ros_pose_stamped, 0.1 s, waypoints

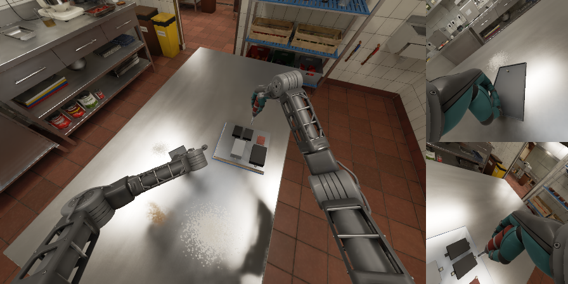R 736 -213 971, -5 -1 -100, 98 20 -5, 27, tips 15 23 124, 24 65 125, 7 66 126, -10 43 56. L 510 156 776, -1 0 -100, -37 -93 0, 0, tips 18 -39 106, 19 -52 108, 7 -44 69, -10 -41 61. Base. Head 0 58. Camera 228 0 1477, 52 0 -85, 0 -100 0
right_pose: {position: {x: 0.7360, y: -0.2127, z: 0.9711}, orientation: {x: -0.632, y: -0.774, z: 0.019, w: 0.018}}
right_gripper: {position: 0.0273}
right_thumb: {thumb_x: 0.0152, thumb_y: 0.0231, thumb_z: 0.1240}
right_index: {index_x: 0.0239, index_y: 0.0647, index_z: 0.1250}
right_middle: {middle_x: 0.0066, middle_y: 0.0661, middle_z: 0.1258}
right_ring: {ring_x: -0.0102, ring_y: 0.0428, ring_z: 0.0558}
left_pose: {position: {x: 0.5097, y: 0.1562, z: 0.7760}, orientation: {x: -0.983, y: 0.186, z: 0.004, w: 0.000}}
left_gripper: {position: 0.0000}
left_thumb: {thumb_x: 0.0177, thumb_y: -0.0393, thumb_z: 0.1063}
left_index: {index_x: 0.0192, index_y: -0.0519, index_z: 0.1081}
left_middle: {middle_x: 0.0066, middle_y: -0.0441, middle_z: 0.0688}
left_ring: {ring_x: -0.0098, ring_y: -0.0414, ring_z: 0.0608}
base: {forward: 0.0000, left: 0.0000, turn_left: 0.000}
head: {pan: 0.001, tilt: 1.019}

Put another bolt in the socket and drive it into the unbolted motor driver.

right_pose: {position: {x: 0.7362, y: -0.2122, z: 0.9718}, orientation: {x: -0.632, y: -0.774, z: 0.016, w: 0.019}}
right_gripper: {position: 0.0135}
right_thumb: {thumb_x: 0.0167, thumb_y: 0.0531, thumb_z: 0.1141}
right_index: {index_x: 0.0218, index_y: 0.0511, index_z: 0.1203}
right_middle: {middle_x: 0.0050, middle_y: 0.0504, middle_z: 0.1193}
right_ring: {ring_x: -0.0101, ring_y: 0.0420, ring_z: 0.0562}
left_pose: {position: {x: 0.5255, y: 0.1650, z: 0.7789}, orientation: {x: -0.947, y: 0.319, z: 0.022, w: -0.042}}
left_gripper: {position: 0.0011}
left_thumb: {thumb_x: 0.0178, thumb_y: -0.0414, thumb_z: 0.1053}
left_index: {index_x: 0.0200, index_y: -0.0485, index_z: 0.1061}
left_middle: {middle_x: 0.0066, middle_y: -0.0442, middle_z: 0.0682}
left_ring: {ring_x: -0.0098, ring_y: -0.0414, ring_z: 0.0609}
head: {pan: 0.000, tilt: 1.030}
